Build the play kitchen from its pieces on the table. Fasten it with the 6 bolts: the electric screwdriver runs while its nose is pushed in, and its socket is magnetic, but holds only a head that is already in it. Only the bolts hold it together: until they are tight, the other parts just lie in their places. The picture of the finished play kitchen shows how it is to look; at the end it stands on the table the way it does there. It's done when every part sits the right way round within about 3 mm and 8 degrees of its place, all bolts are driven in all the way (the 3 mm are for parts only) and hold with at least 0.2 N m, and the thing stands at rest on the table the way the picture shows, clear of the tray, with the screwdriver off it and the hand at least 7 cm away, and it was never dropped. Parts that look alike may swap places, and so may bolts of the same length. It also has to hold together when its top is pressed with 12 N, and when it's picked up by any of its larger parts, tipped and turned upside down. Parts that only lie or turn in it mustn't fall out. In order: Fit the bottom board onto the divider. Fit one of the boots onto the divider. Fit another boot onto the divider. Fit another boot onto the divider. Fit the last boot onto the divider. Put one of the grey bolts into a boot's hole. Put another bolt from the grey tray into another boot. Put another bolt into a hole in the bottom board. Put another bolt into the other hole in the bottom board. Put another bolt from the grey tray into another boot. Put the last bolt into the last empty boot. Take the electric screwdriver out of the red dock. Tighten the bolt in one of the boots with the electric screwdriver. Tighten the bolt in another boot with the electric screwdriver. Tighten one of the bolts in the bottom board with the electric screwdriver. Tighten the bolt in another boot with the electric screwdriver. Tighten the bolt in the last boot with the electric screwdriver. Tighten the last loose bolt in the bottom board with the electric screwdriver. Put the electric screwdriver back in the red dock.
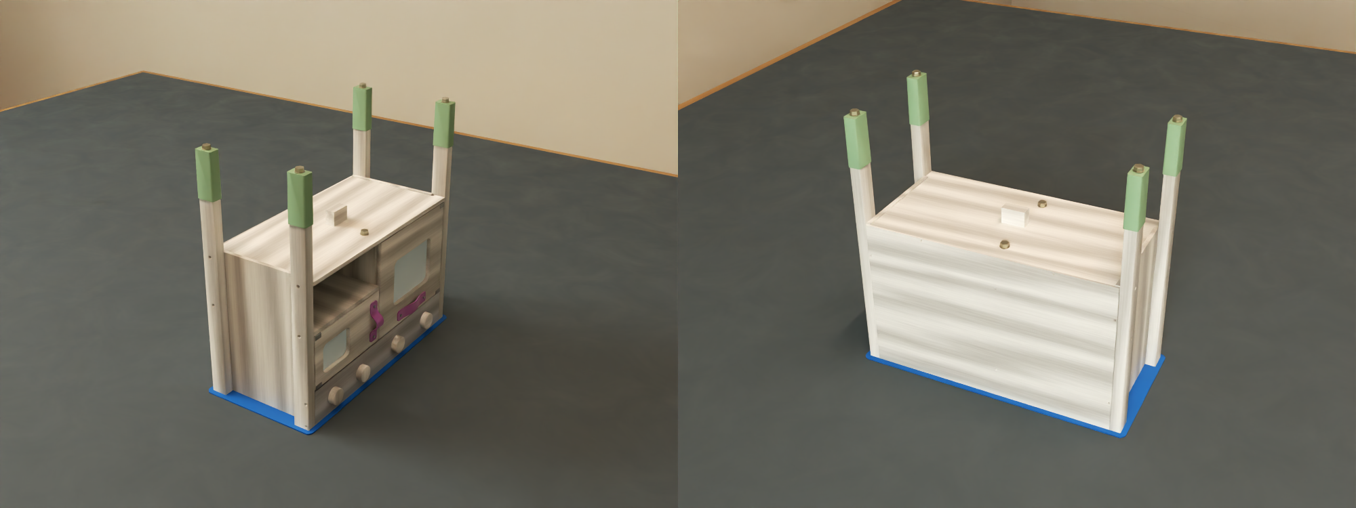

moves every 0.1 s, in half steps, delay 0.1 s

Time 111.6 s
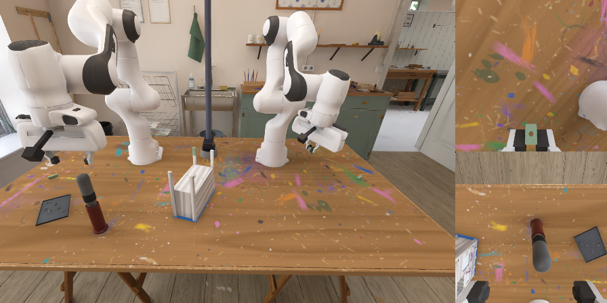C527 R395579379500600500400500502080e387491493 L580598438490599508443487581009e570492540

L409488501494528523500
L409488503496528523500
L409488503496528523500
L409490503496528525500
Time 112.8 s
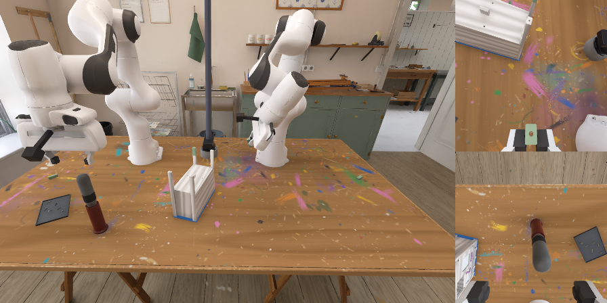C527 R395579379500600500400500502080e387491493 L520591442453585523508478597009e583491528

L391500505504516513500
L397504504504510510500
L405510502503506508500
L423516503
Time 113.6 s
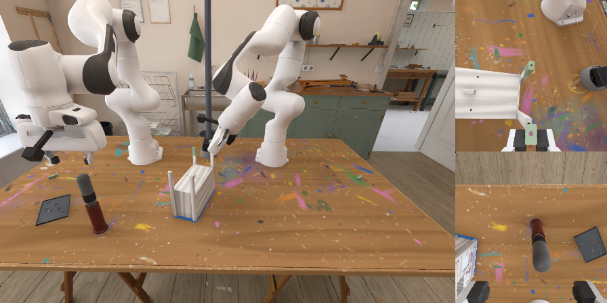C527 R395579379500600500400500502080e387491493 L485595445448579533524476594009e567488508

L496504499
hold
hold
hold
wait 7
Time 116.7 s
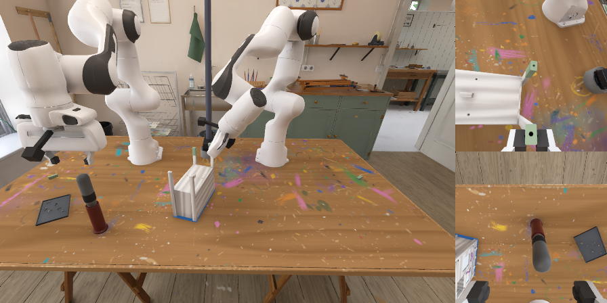C527 R395579379500600500400500502080e387491493 L484598445444577532525478595009e566488507

L507504503487502517500
L507502503487502517500
L505502503487502517500
L505502503487502517500
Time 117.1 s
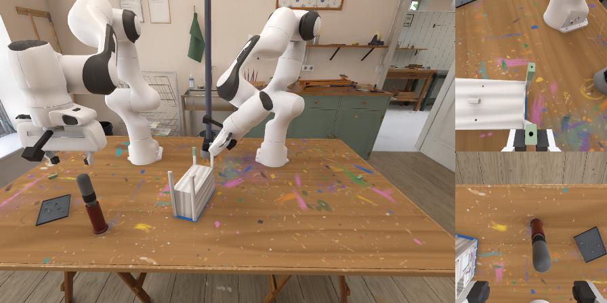C527 R395579379500600500400500502080e387491493 L485598446435571526528492596009e568488508

L502502502488500514500
L500506500493500509500
L500506500
L500506500
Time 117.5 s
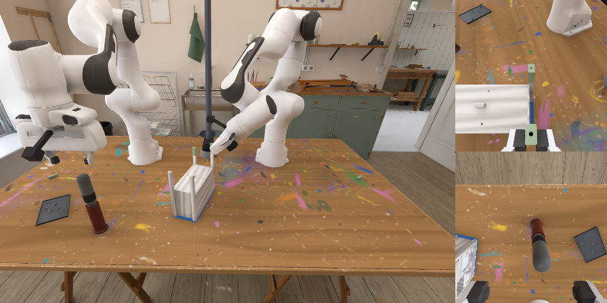C527 R395580379500600500400500502080e387491493 L486599446429567521529501596009e570488509

hold
hold
hold
Le482498513
hold
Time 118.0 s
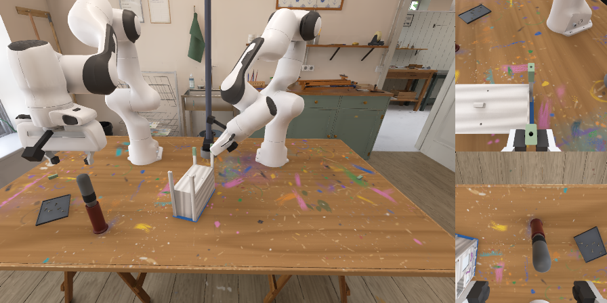C527 R395579379500600500400500502080e387491493 L486599446428567521529501596009e569488508

hold
hold
L500500500
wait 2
L500504500
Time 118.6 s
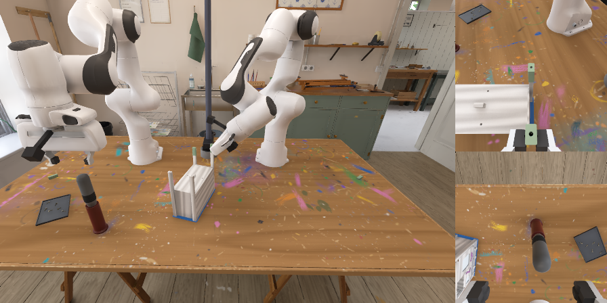C527 R395579379500600500400500502080e387491493 L486599446428567521529501596009e567488510

L500510500
L500512500
L500510500
L498512500
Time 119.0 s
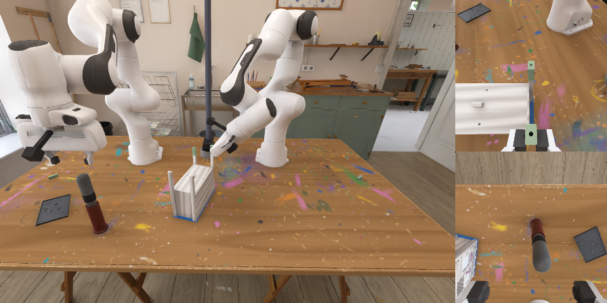C527 R395579379500600500400500502080e387491493 L486601446428566521529501596009e566488509

L498512500
L500512498
L500512498
L500512500
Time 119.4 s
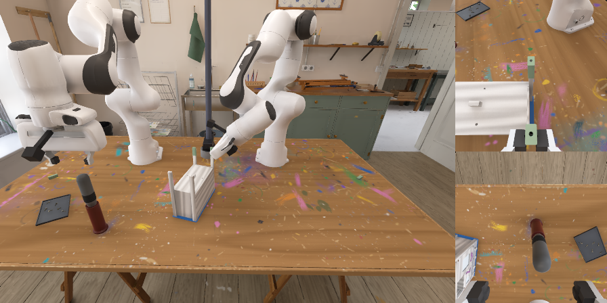C527 R395579379500600500400500502080e387491493 L485604446428566521529501596009e564488507

L500512500
L500512500
L500510500
L500510500
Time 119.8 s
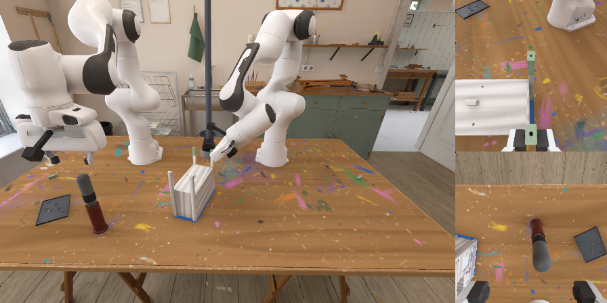C527 R395579379500600500400500502080e387491493 L485606446428567521529501596009e562488505

L500512500
hold
L500500500
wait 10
L500500500500500500515
L500500500500500500514
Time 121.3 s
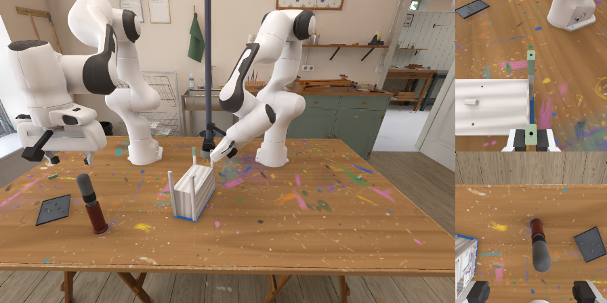C527 R395579379500600500400500502080e387491493 L485606446428567521529501596009e562488505

hold
hold
hold
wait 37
L502496500
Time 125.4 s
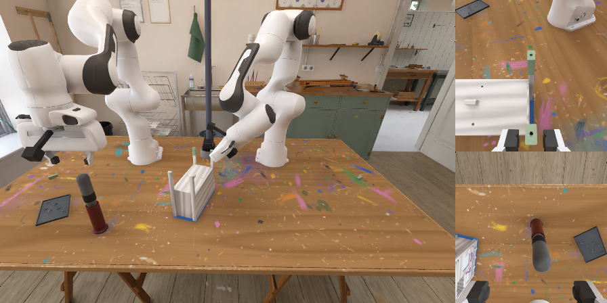C527 R395579379500600500400500502080e387491493 L485606446428567521529501596023e562488505

L504486499
L506468499
L508444499
L514424498500500498500
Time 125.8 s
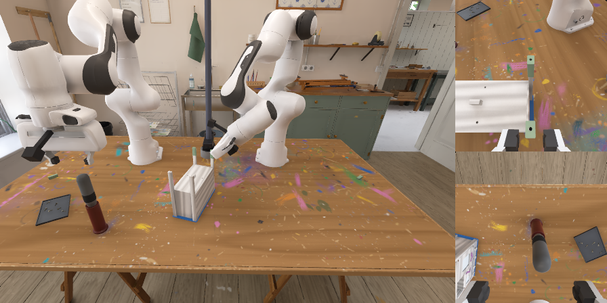C527 R395580379500600500400500502080e387491493 L486601446428566521529501596023e564488508

L525414492499498496500
L544424486499496494500
L574454481497494492500
L596482477496490489507
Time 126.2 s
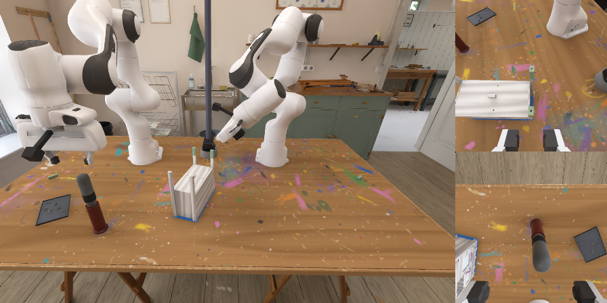C527 R395580379500600500400500502080e387491493 L494585444430569519527501596023e576489521

L605498474498488486500
L607504475497488484500
L607510473497486480500
L605514474498482478500
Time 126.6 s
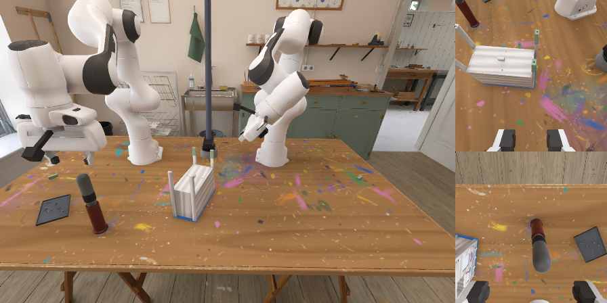C527 R395579379500600500400500502080e387491493 L516584439436576511518501598030e581492532

L603516472498482478500
L603516472498482476500
L605518476500482476500
L606518480500482476500
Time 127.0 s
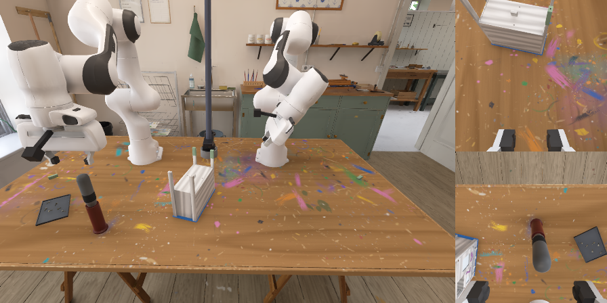C527 R395580379500600500400500502080e387491493 L538588433448585502505501600030e579493538

L606518482500482476500
L607518486502482475500
L606520492502482477500
L605522498502482477500
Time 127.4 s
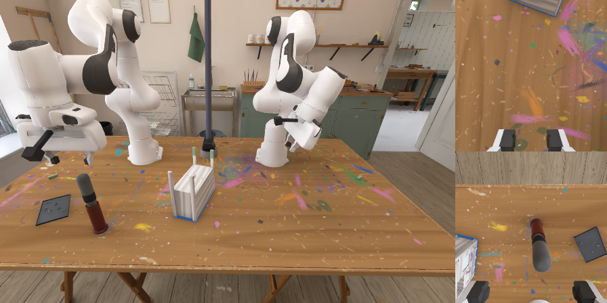C527 R395579379500600500400500502080e387491493 L560591429462593496492501600030e574492538

L604522504504482477500
L603522511504482477500
L600522517504480477500
L599522521506480477500
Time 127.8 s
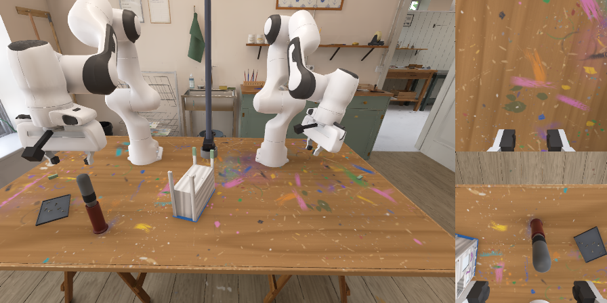C527 R395579379500600500400500502080e387491493 L582596430477597494479501598030e570491535

L598524528508482476500
L599524532508482476500
L600524538508482476500
L601522542508482478500
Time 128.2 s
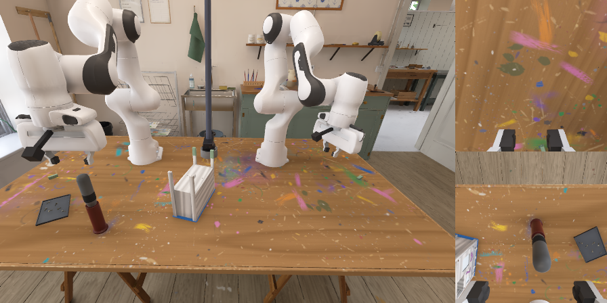C527 R395579379500600500400500502080e387491493 L603601436494600497465500594030e567490532

L597522546508482478500
L594522549510482478500
L592524549513482480500
L590526551513482480500
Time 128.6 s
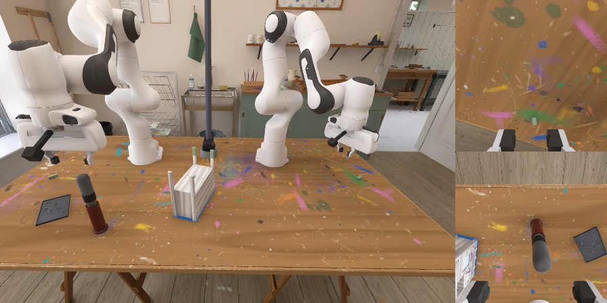C527 R395579379500600500400500502080e387491493 L624605445509600504453501588030e566489526

L590528551511484480500
L590532549511484482500
L588540550511486484500
L582550551510488486500
